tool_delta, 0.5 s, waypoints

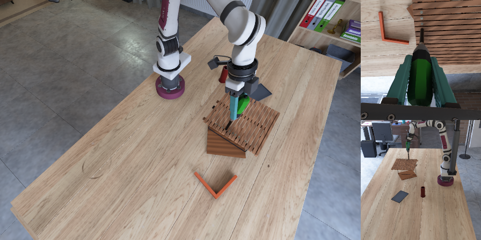R 183 421 273, 20 96 -20, 71 0 70, 31. Camera 725, 0 87 50, 100 0 0

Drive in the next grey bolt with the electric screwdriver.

R499500500499499500470
